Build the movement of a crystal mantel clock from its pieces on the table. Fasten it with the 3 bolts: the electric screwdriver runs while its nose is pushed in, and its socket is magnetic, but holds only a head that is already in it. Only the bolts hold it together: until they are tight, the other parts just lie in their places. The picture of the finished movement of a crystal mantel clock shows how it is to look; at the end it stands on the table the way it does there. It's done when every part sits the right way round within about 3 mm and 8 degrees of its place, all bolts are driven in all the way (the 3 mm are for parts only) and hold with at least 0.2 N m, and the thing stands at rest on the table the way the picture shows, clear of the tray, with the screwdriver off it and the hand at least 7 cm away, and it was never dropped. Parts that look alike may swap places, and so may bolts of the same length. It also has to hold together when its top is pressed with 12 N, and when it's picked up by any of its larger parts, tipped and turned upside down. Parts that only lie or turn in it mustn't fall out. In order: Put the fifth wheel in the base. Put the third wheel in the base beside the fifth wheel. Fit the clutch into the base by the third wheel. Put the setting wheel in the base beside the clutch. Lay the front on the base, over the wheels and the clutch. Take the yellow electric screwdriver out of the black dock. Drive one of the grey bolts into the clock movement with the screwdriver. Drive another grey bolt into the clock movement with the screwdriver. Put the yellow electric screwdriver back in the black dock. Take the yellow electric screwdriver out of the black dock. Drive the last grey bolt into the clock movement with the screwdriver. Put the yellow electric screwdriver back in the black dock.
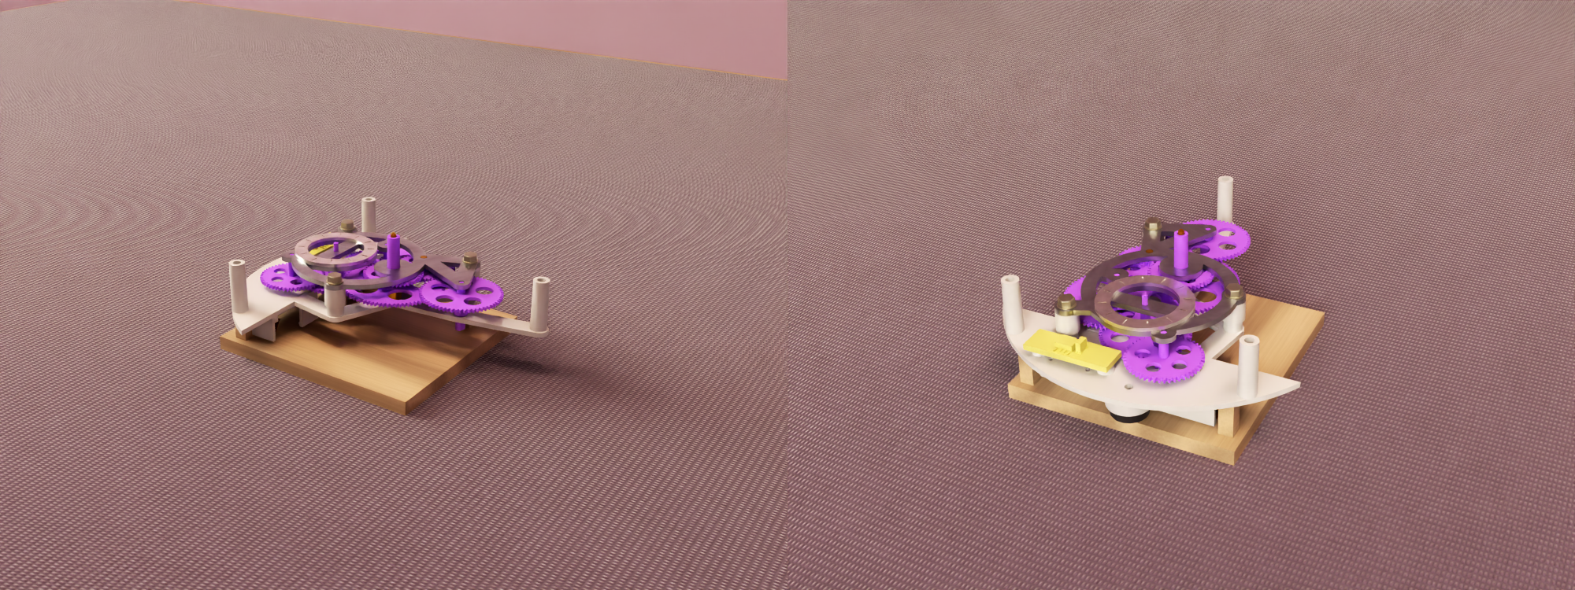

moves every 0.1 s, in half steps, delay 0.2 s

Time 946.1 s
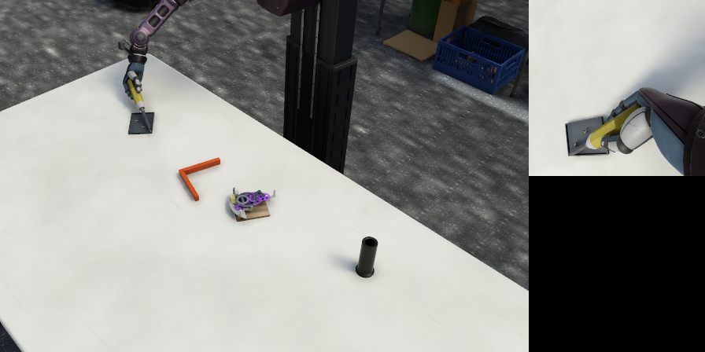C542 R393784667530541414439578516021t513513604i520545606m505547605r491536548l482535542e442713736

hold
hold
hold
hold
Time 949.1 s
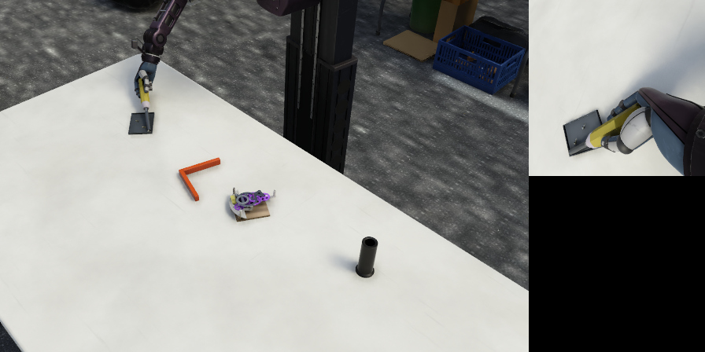C542 R400784669514541410443578526022t512513604i520546606m505548605r491536548l482535542e444710743

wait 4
R503498499
R502498504
R501496510
R499494513
R496486510502496501500
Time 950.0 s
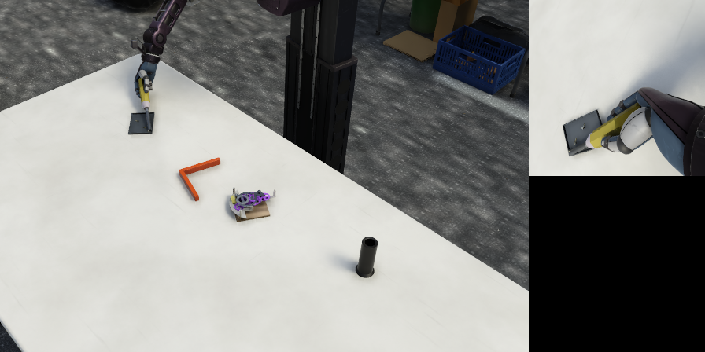C542 R400784669514541410443578526022t512513604i520546606m505548605r491536548l482535542e444709743

R491476504503490507500
R487466499504486512500t498511498m500491495
R484462495506484513500
R485462493506482513500
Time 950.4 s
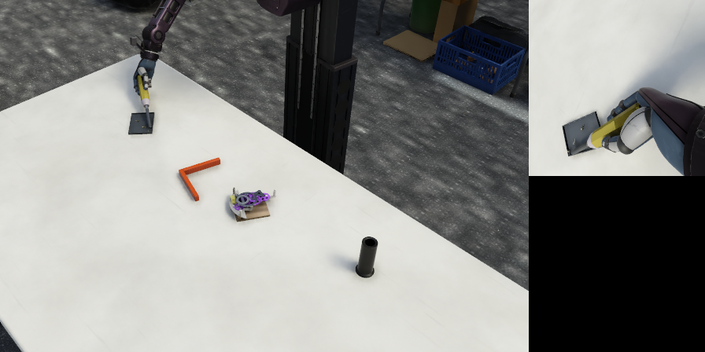C542 R399782671516542410441577525021t511513604i520546606m505548606r491536548l482535542e444707745

R485468490505482515500t501512499m499491496
R487474487503482514500t503512499
R487476487503484514500
R488478485504484512500t503512499
